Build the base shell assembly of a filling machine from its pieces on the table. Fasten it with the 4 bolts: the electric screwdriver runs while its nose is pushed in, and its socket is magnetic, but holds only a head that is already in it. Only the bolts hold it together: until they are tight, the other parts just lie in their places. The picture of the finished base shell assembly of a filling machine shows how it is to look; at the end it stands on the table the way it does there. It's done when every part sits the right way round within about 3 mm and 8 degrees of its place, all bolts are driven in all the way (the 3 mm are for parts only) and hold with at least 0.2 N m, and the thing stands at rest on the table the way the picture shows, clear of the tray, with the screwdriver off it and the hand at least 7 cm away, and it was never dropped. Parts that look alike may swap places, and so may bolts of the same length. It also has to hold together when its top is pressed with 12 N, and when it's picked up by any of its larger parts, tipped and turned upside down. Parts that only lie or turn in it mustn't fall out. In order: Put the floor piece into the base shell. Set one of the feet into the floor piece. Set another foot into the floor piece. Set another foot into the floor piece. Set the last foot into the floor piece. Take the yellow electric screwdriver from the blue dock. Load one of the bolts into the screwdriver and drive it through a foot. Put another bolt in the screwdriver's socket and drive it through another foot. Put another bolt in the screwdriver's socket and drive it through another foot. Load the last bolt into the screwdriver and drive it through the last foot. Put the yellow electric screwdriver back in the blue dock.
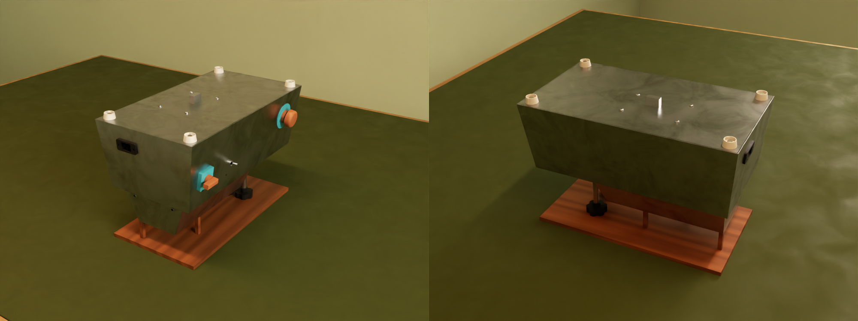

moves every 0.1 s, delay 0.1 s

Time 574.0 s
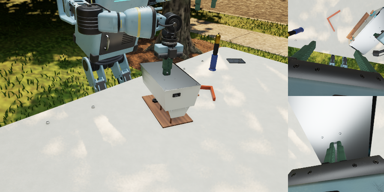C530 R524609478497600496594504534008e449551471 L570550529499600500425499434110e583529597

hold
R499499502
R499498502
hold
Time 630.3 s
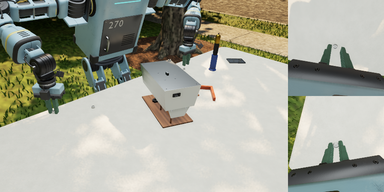C530 R410641453500600500600500491016e352551491 L569649601500600500425500434025e582562669

R549479498
R549479499
R550478499
R549478499
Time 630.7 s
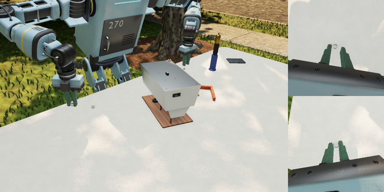C530 R431631452500600500600500491016e363556481 L569649601500600500425500434025e582562669

R548478499e534505477
R548477499
R548476498
R548477499
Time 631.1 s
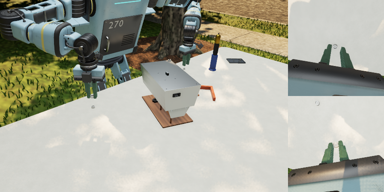C530 R452621451500600501600500491016e378558472 L569649601500600500425500434025e582562669

R549478499
R548478499
R548477500e546494488
R550476500
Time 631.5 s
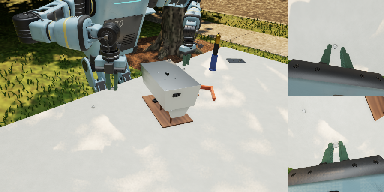C530 R474611451500600501600500491016e398557465 L569649601500600500425500434025e582561669

R551478499
R552482499
R552485500
R551490500
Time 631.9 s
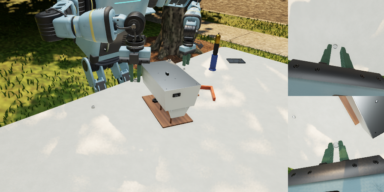C530 R497602451500600501600501491016e421555463 L569649601500600500425500434025e582561669

R551494500
R548498499e549494511
R543500498
R531505499
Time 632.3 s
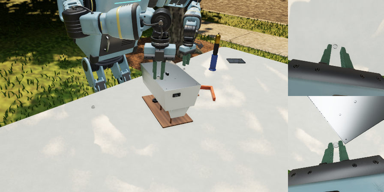C530 R518601450499600501600501491016e443553468 L569649601500600500425500434025e582561669

R517511499
R505511499
hold
R500501499
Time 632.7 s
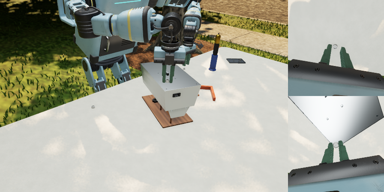C530 R522604450500600500600500491016e448554470 L569649601500600500425500434025e582561669

hold
hold
hold
hold
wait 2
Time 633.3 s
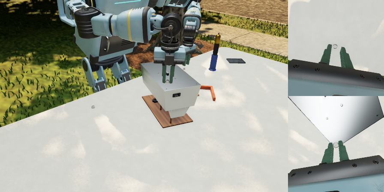C530 R522604450500600500600500491016e448554470 L569649601500600500425500434025e582561669

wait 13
R499501499
R499503498
R499504497
R499504497
R499503497
